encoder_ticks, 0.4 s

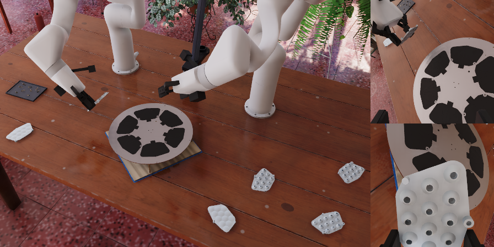R joints 12 2 -15 137 56 60 -3, 463 -205 143, 0 72 -70, 62 55 56, 61. L joints 40 -21 -29 138 45 58 -143, 424 124 283, 0 -75 -67, -75 44 -49, 80. Camera 1195 552 1015, -64 -32 -70, -44 90 0
2182,2074,1881,3605,2686,2734,2017,61,2503,1804,1720,3622,2559,2712,421,80

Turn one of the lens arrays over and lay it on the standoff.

2181,2143,1907,3577,2918,2889,2185,52,2545,1966,1589,3606,2869,2856,355,80
